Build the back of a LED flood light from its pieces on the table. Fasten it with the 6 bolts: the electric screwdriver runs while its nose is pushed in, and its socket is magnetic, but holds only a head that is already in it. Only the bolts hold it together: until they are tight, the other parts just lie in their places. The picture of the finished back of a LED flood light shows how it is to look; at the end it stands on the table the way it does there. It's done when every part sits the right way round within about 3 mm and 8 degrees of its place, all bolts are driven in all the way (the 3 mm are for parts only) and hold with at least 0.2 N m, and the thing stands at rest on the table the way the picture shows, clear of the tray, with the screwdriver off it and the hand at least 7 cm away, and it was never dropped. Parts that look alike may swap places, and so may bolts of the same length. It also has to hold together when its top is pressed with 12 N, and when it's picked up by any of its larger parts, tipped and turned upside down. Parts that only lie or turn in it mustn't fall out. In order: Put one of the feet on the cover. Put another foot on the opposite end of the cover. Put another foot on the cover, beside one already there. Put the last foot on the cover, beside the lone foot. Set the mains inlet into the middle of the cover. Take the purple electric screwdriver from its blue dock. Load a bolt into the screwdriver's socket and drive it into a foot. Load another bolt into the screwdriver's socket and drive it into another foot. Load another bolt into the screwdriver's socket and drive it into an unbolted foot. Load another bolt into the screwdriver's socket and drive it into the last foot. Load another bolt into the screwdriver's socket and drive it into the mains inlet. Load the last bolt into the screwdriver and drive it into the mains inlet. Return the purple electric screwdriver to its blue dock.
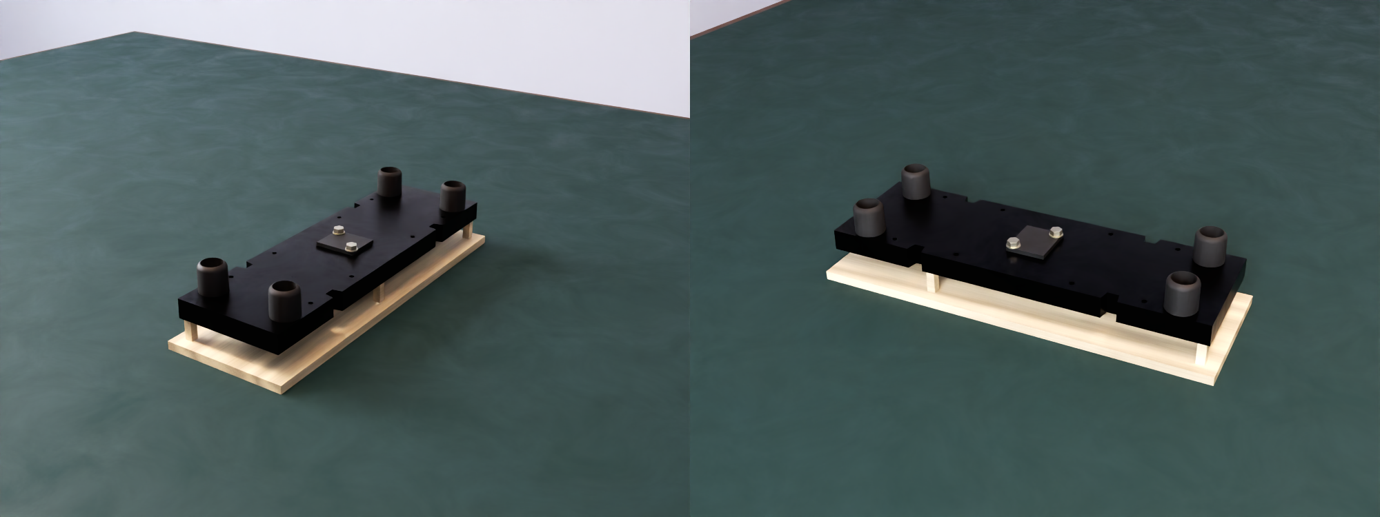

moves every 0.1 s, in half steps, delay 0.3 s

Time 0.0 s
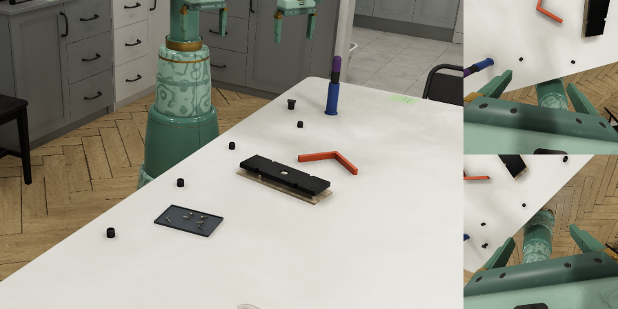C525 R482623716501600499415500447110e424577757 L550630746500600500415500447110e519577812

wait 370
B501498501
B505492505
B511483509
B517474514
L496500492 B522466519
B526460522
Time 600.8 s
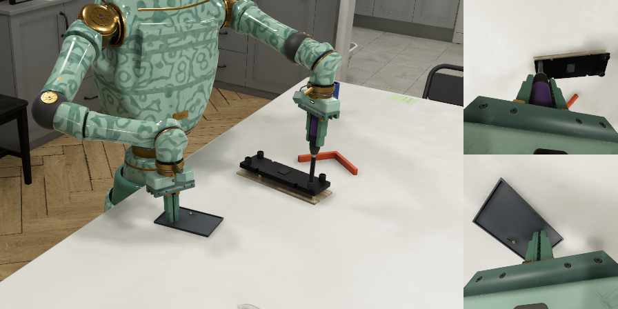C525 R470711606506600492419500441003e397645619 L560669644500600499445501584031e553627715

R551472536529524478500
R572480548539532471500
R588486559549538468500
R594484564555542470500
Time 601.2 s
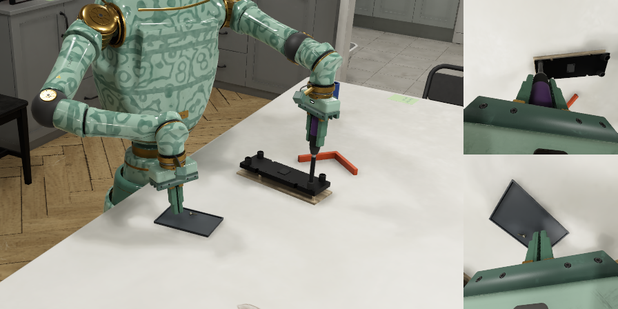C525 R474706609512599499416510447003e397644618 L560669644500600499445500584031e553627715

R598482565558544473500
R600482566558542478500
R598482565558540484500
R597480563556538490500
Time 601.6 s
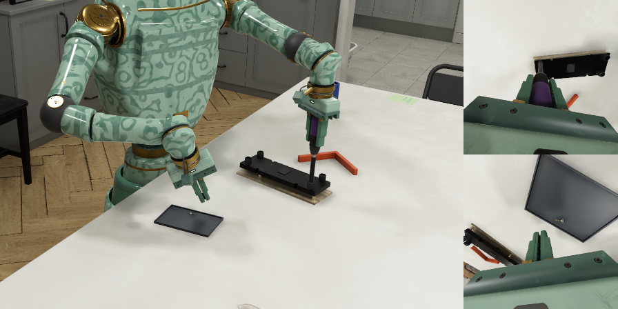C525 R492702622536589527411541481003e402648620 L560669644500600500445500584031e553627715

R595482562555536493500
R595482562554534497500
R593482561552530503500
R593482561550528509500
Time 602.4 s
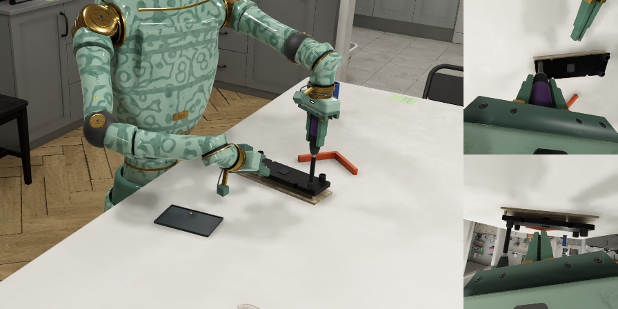C525 R532694649563552557424529557003e425660629 L560669644500600500445500584031e553627715

R552522535517512512500
R532536524508508507500
R516538514
R508530509
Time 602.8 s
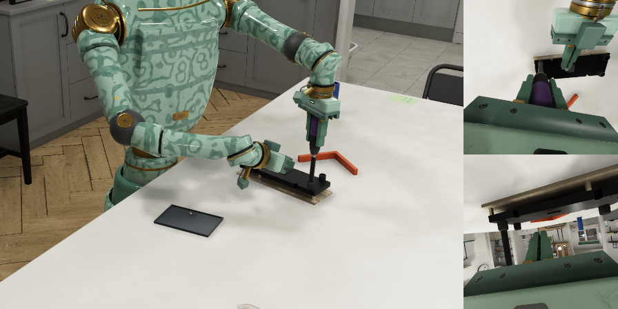C525 R549693660566544561431504572003e440661635 L560669644500600500445500584031e553627715

R505520504
R502512501
R501508498
R500506500
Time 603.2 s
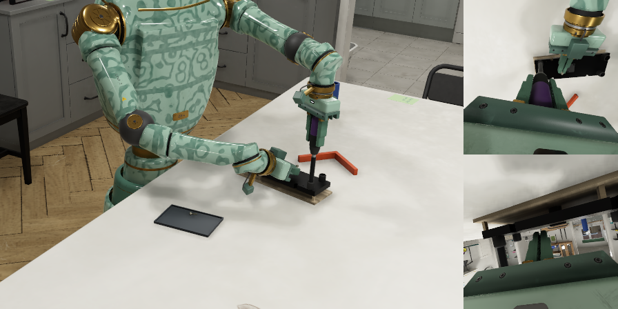C525 R552699663566544560432501574003e445663640 L560669644500600500445500584031e553627715

hold
hold
R500506500
hold
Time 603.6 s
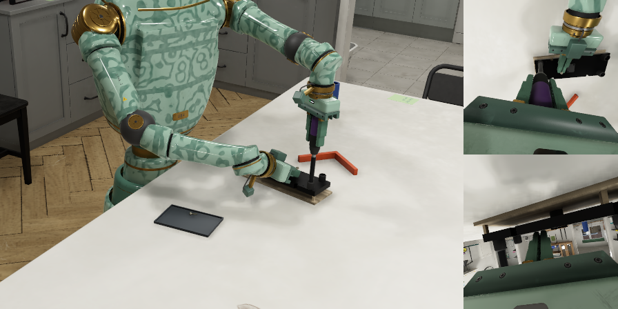C525 R552700662567544560433502574003e446663641 L560669644500600499445501584031e553627715

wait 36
L502510501
L502506501
L502498501
L499478502
L499454502
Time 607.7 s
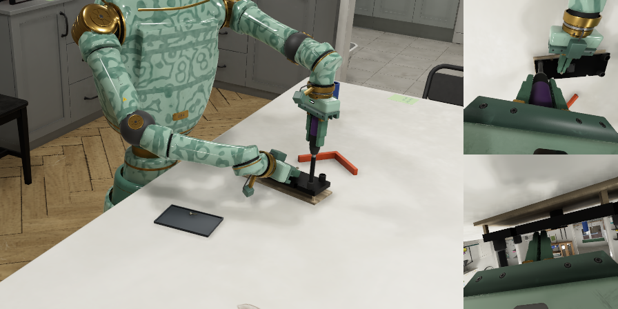C525 R552700662567544560433502574003e446664641 L560669644500600499445501584031e553627715

L500420500
L499402502
R499498502 L492406510
R497490503500500500500 L483424524
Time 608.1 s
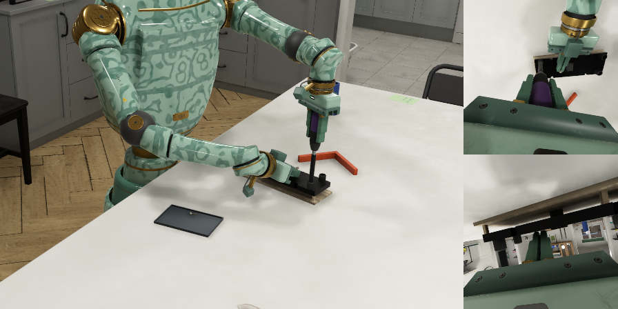C525 R552700662567544560432501574003e446664641 L560665644500600499445501584031e554624715

R488474511503500497500 L469452542
R475466519506500494500 L452476560
R463466528510500491500 L441496573
R457468534513498487500 L440502577
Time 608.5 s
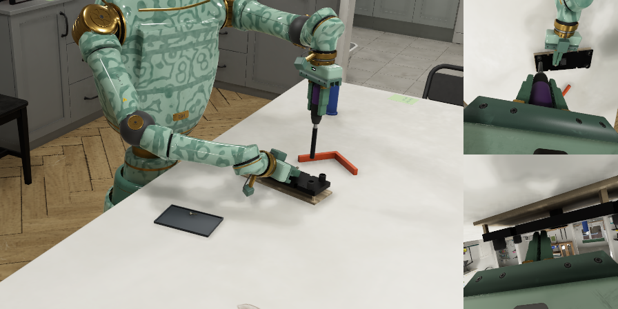C525 R552700663567544560433501574003e445663641 L558647646500600499445501584030e556613715

R454472535513498486500 L443504576
R457474534513500486500 L444504570
R466480526510500489500 L454504554e516500529
R477486518507498492500 L468504538
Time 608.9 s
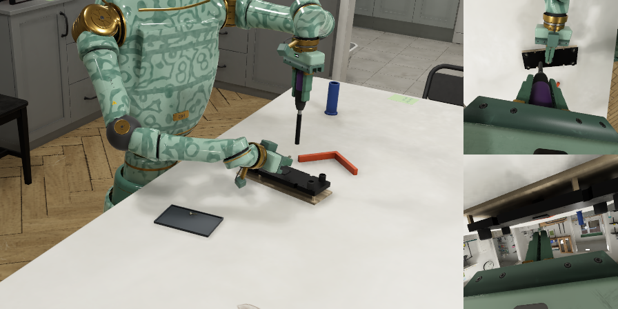C525 R546693667569537562433501574003e436667639 L548644660501600499445502584030e565611727

R490494509 L485502518
L496500507
R499498502 L497498501
hold
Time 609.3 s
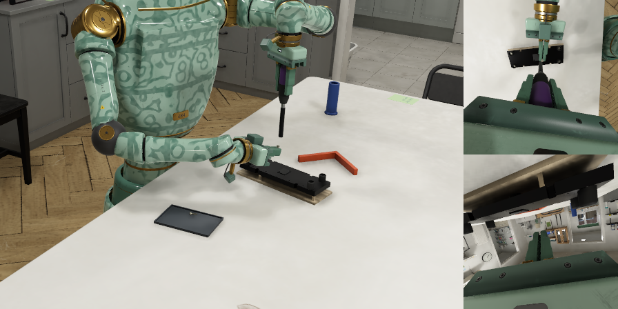C525 R539689672572527564433501574003e427671640 L539645670501600499445501584030e569611733

hold
hold
hold
hold
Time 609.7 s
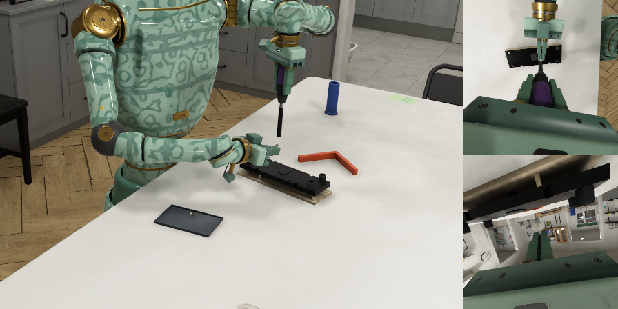C525 R538688673571526565432501574003e427671640 L538645672500600500445500584030e569611734

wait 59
L497502501
L496510501
L496518499
L496520499
L497520501
L499514502
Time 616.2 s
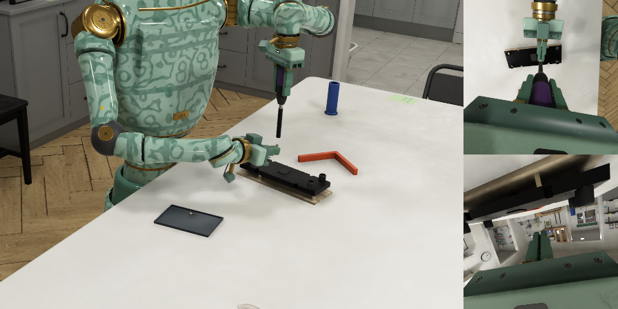C525 R538688673571526565432501574003e427671640 L538647672500600500445500584030e569612734

L499510502
L500506500
L500504500
L499502502
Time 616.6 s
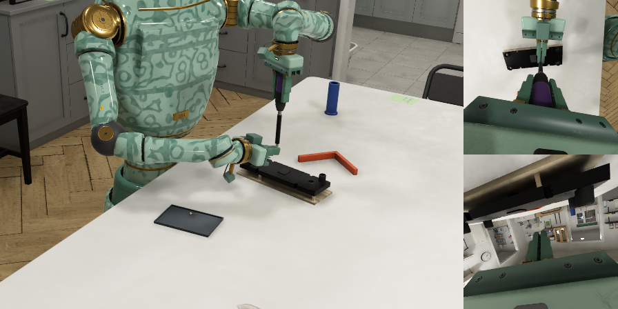C525 R538688673571526565432501574003e427671640 L538651671500600500445500584030e569615734

L497502501
L499502502
hold
hold
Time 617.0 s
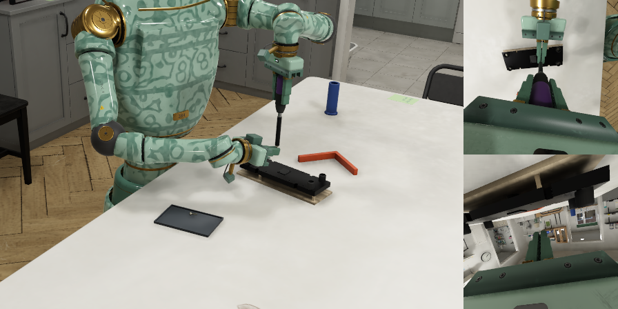C525 R538689673571526565432501574003e427671640 L538652671500600500445500584030e569616734

hold
hold
hold
hold
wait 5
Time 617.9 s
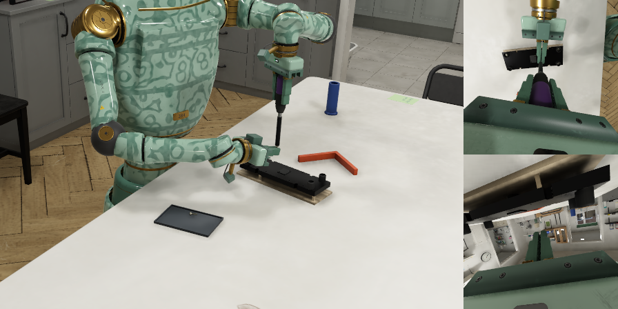C525 R538689673571526565432501574003e427671640 L538652671500600500445500584030e569616734

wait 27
L497500501
L497498503
L496500505
hold
hold
L497502501
L500504500
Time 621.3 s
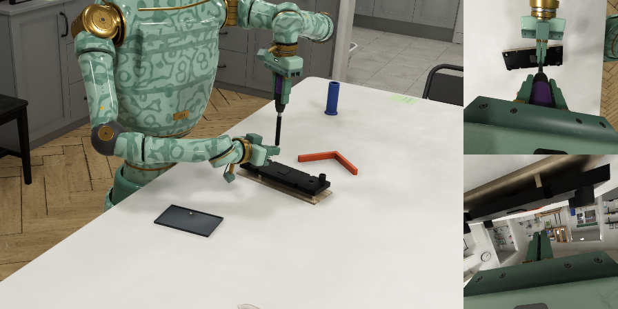C525 R538688673571526565432501574003e427671640 L537652672500600499445501584030e569616734

L500504500502482501500
L500504500502450501500
L500502500500424500500e503480503
L500502500500416500500
L500502500500414500500
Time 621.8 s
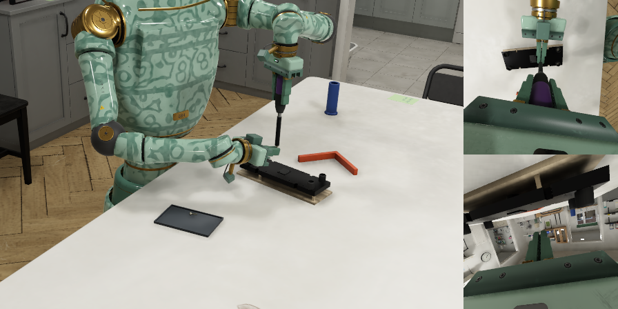C525 R538689673571527565432501574003e427671640 L537652672500600500442500581030e569615734

L500500500500414500500
L499500502500414500500
L499502502500414500500e501476504
L501502503500414500500
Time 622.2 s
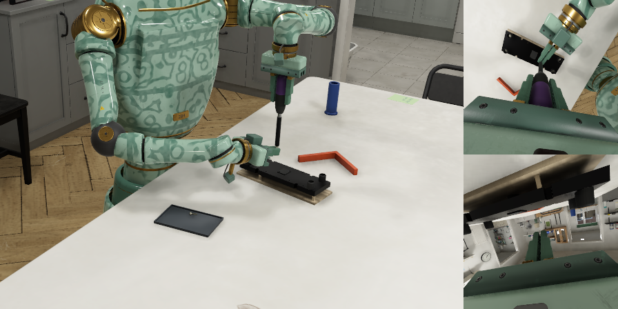C525 R538689673571526565432501574002e427671640 L537652671500600500407500537030e570610735

L502498501500414500500
L499498502500432500500
L499498502500466500500
hold
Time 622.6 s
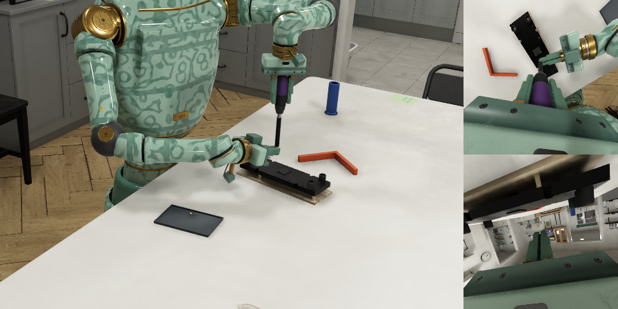C525 R538688673571526565432501574003e427671640 L538653671500600500403500477030e570604736

hold
hold
L497498501
hold
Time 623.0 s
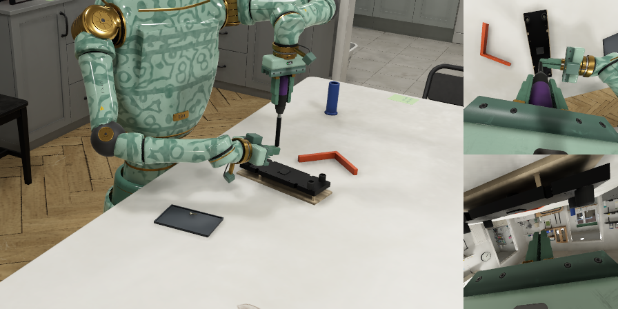C525 R538688673571526565432501574003e427671640 L538653671500600500415500448030e570600737

hold
hold
hold
hold
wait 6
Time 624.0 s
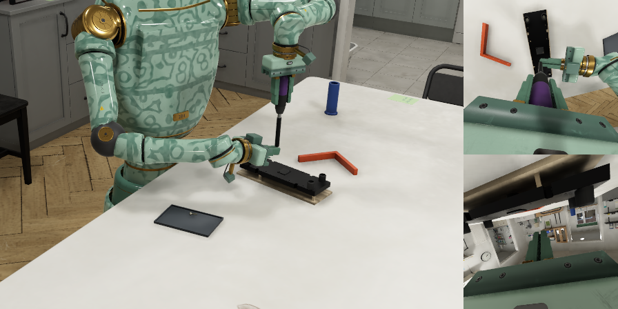C525 R538688673571526565432501574003e427671640 L538653671500600500414500448030e570600736

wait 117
R499498502500500500517
hold
hold
R498500499
R495498496 L500492500
R489496490 L499484502
R477494480494500498500 L504478499
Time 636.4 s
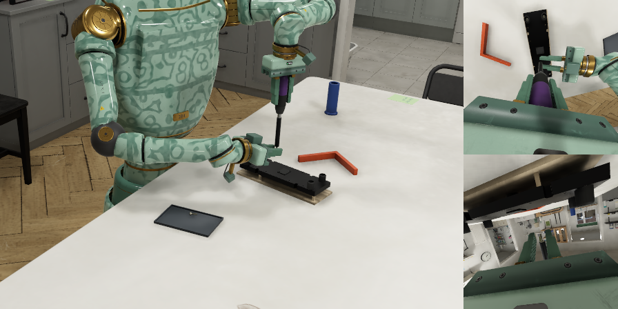C525 R538688673571526565432501574020e427671640 L538653671500600500414500448030e570600736

R463494466484496492500 L515480493
R455496459468492487503 L529492484
R454502455451486483500 L541514480
R456508455439480479495 L540532482
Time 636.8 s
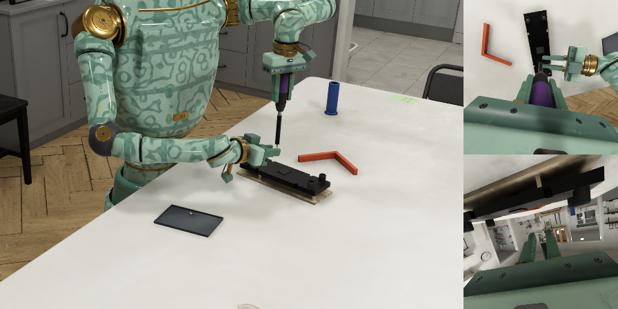C525 R536688671571527565432503574020e425671639 L538651671500600500414500449030e569599737

R456510455434476477500 L529540489
R456510455434472477493 L513540494
R456508455435470480500 L504536499e503532499
R456510455435466480500 L500530500
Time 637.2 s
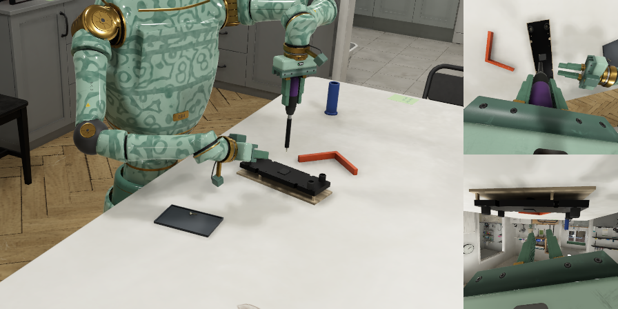C525 R527689662569539561428533561023e417667633 L546653667500600500414500449030e570602736

R456510455436464482500 L499522502
R454510455437462485500 L497516501
R454510455437460487500 L499512502
R454510455441458488500 L500506500
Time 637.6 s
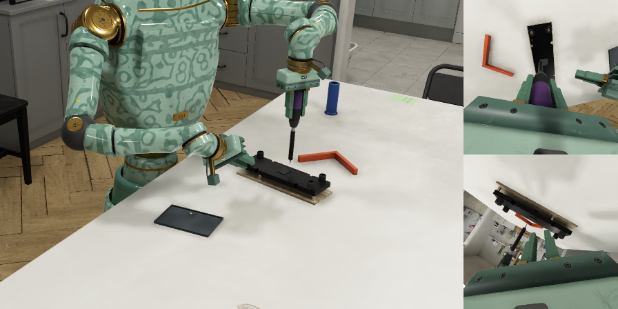C525 R517692652565555552427565521016e410663629 L548661666500600500414500449030e570608735

R456508455442454491500
R457508454443452493500
R455508453443450493500
R454508455444448496500
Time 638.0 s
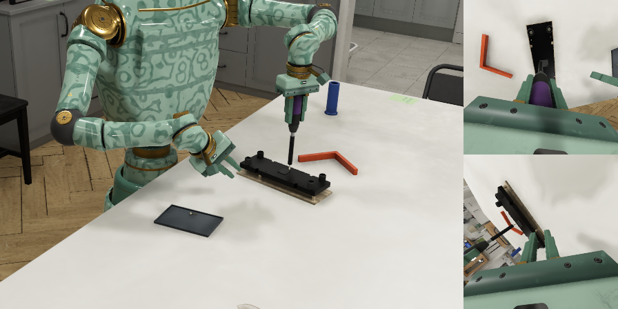C525 R508694641558570542436571470016e405658625 L548664666500600500414500448030e570610735

R454508455448446499500
R455508453449444502500
R453506452451444502500 L499498502
R453508452454444505500
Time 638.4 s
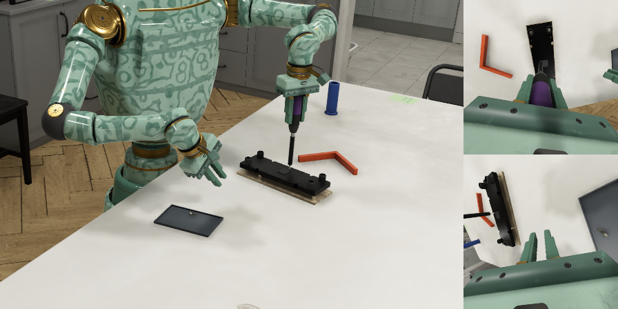C525 R499696631549582529459551425016e401653623 L548664666500600500414500449030e570610735

R456510455457444509500
R464516462463452509500
R475524475475468506500
R486530487486482504500
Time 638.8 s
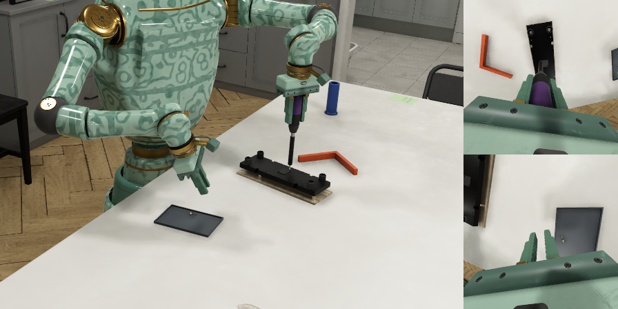C525 R490698620539591516495520402016e397649621 L548664666500600500414500449030e570610736

R494526494
R498518499
R499508502
hold
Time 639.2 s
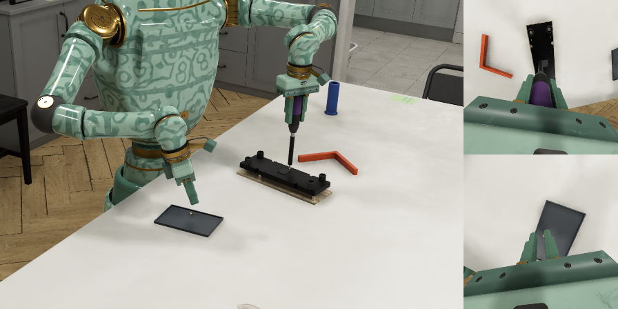C525 R484702614531595507520501402016e396649621 L548664666500600500414500448030e570610736

hold
hold
hold
hold
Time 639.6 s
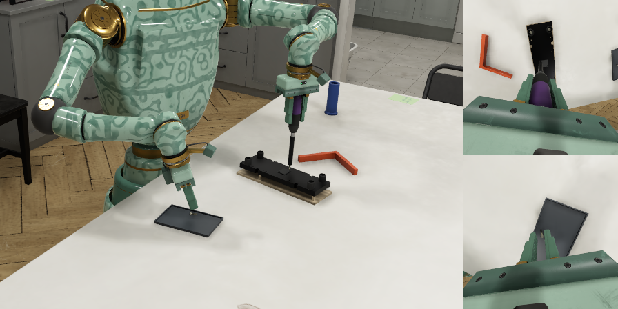C525 R484705614531595507521500402016e396650622 L548664666500600500414500448030e570610736

hold
hold
hold
hold
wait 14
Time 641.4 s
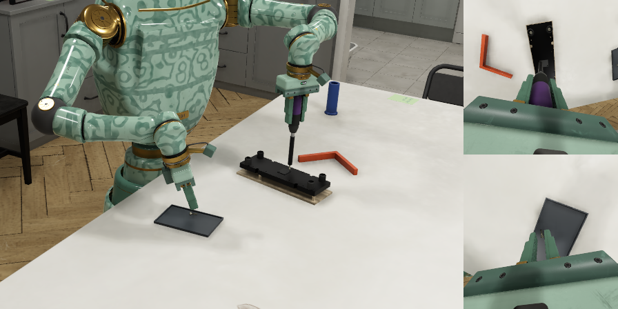C525 R484705614531595507520500402016e396650622 L548664666500600500414500448030e570610736

hold
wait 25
L500498500
L500500500
L500504500
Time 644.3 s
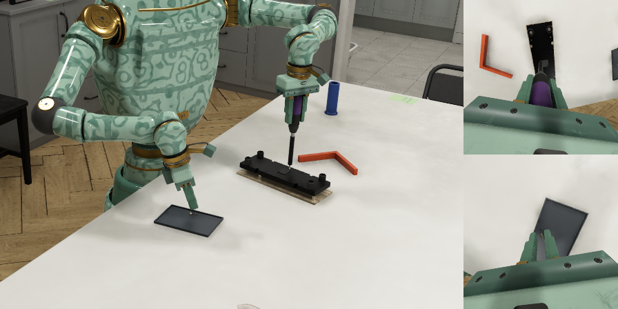C525 R484705614531595507520500402016e396650622 L548664666500600500414500448030e570610736

L499504502
L499502502
L499502502
hold
L499502502
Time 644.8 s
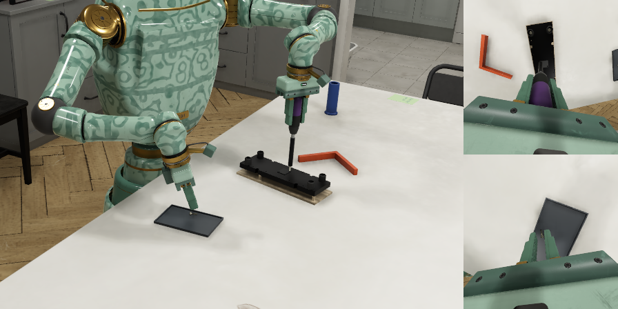C525 R484705614531595507520500402016e396650622 L548665666500600500414500448030e570611735

hold
L497502501
L497502501
L499504502
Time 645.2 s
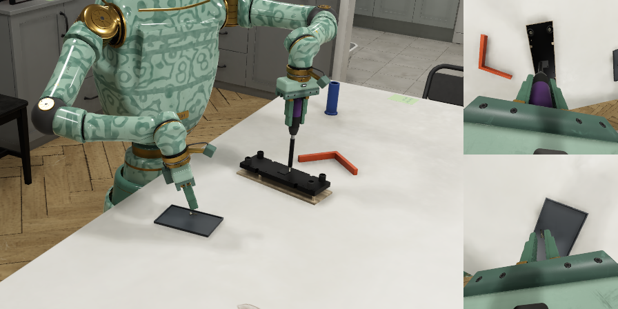C525 R484705614531595507520500402016e396650622 L548666666500600500414500448030e570611736

L500506500
L500506500
hold
L499498502
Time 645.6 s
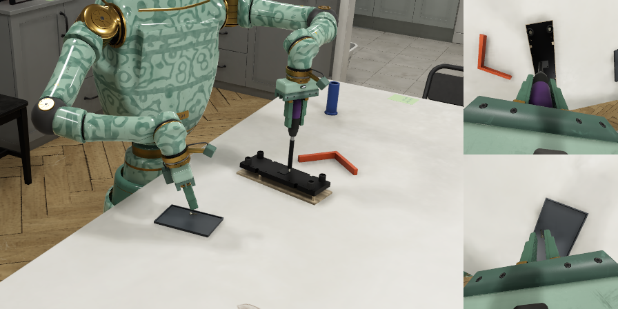C525 R484705614531595507520500402016e396650622 L548667666500600500414500449030e570612736

hold
hold
hold
hold
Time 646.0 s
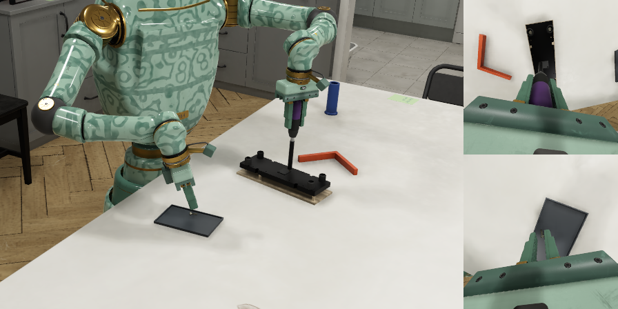C525 R484705614531595507520500402016e396650622 L548668666500600500414500449030e570612735

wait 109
L499502502
L499506502
L500508500
L500508500
L500508500
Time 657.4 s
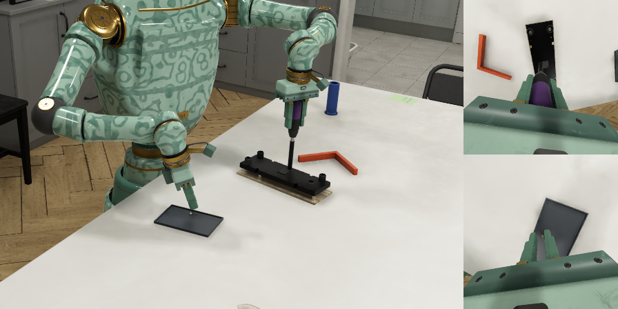C525 R484705614531595507520500402016e396650622 L548668666500600500414500448030e570612736

L499508502
L499508502
hold
L500510500
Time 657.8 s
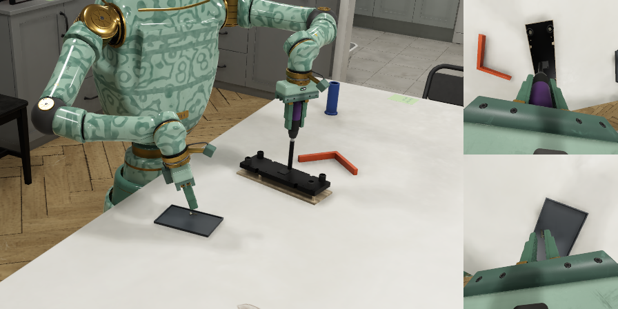C525 R484705614531595507520500402016e396650622 L548668666500600500414500449030e570613735

hold
hold
L499508502
hold
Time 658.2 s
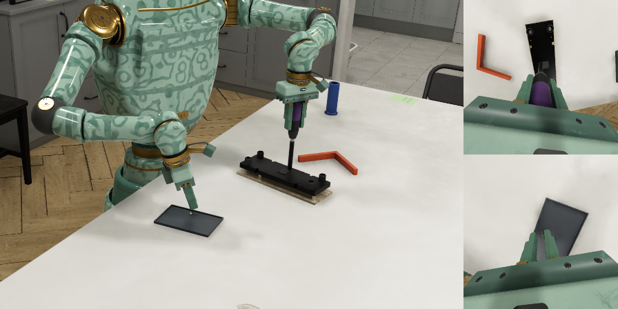C525 R484705614531595507520500402016e396650622 L548669666500600500414500449030e570613735

L499510502
hold
hold
hold
